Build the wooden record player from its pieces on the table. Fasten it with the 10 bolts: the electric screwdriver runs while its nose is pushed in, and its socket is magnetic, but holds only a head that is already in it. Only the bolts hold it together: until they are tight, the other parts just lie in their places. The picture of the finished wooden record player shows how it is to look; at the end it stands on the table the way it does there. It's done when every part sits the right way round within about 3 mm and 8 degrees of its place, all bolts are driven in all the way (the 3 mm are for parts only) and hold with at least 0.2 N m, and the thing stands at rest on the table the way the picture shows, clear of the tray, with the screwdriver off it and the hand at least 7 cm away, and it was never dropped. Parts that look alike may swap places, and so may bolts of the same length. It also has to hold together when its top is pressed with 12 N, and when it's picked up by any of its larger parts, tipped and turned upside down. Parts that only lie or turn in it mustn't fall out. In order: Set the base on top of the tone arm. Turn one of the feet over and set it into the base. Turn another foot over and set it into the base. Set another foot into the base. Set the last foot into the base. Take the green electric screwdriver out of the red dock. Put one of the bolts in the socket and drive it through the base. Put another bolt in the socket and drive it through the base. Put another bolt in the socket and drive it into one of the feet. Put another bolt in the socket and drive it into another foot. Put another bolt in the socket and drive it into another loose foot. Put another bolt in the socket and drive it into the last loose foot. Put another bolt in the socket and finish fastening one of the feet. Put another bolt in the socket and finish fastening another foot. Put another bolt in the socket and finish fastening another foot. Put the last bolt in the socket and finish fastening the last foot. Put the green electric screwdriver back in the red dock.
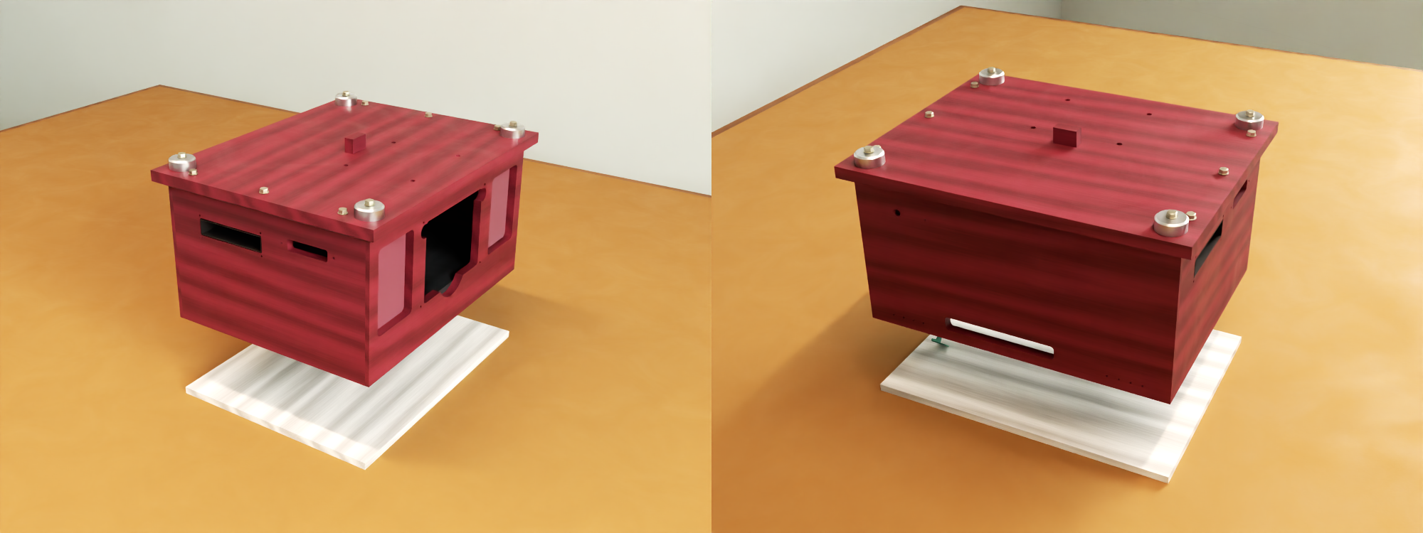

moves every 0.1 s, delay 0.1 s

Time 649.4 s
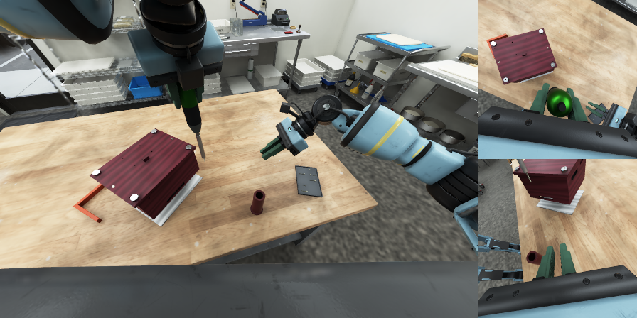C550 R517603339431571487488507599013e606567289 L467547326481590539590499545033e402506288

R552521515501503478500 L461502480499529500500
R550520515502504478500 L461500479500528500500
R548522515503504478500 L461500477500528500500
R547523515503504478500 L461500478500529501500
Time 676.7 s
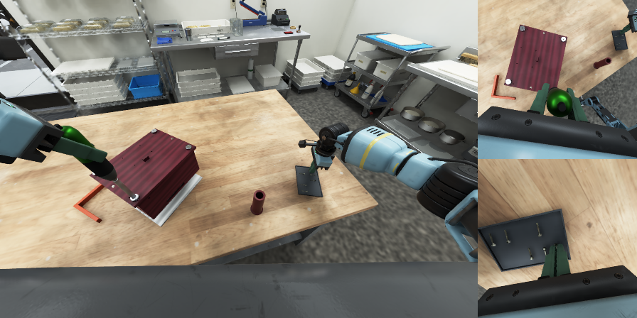C550 R577650357499600500512500599002e603572289 L428559303521590538587500451033e359556260

hold
R499499500 L500502501
R497493499 L501497500e500496501
R495485499 L501492500e500491502
R491473498 L501488499e499486502
R485465495499499500500 L503482500e501483505
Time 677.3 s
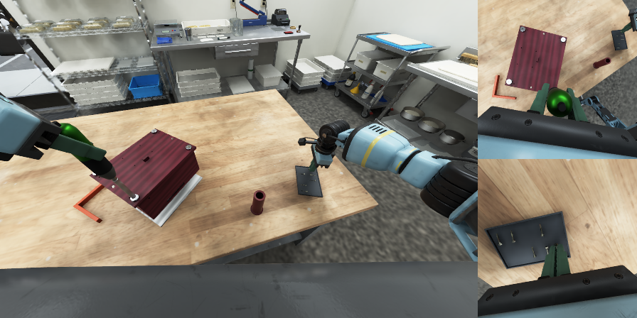C551 R576646357499600500513500599002e604571288 L428557302521590537587500451033e359554260

R477461493499497500500 L509481504e506483513
R470462491499496502500 L516484510e511482519
R463469487498495509500 L522490514e513483521
R458469487498495517500 L525492515e514480520
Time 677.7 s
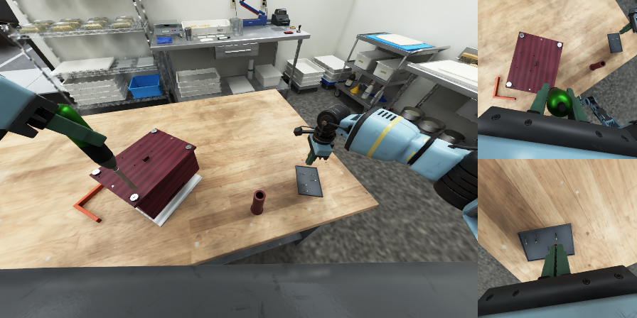C551 R564629353497600499508501600002e606565289 L433550305521590537587500451033e361547265

R455473485496495521500 L528495515e515480520
R453474484496495523500 L529495515
R451472486497496523500 L529493516e522488524
R450477485497496522500 L529496517e521486521
